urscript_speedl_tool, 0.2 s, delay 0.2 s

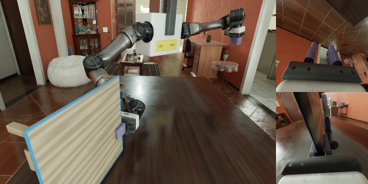R -75 353 479, -38 -1 -93, -93 1 38, 10. L 659 127 1174, 24 97 9, -36 0 93, 34. Base. Camera 466, 0 39 92, 100 -1 0

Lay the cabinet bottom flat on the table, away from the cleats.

speedl(in_tool([-0.007, 0.006, -0.022, 0.00, 0.00, 0.00]), a=5) # right
rq_move(255) # right
speedl(in_tool([0.000, 0.000, 0.000, 0.00, 0.00, 0.00]), a=5) # left
rq_move(163) # left
set_base([0.000, 0.000, 0.00])
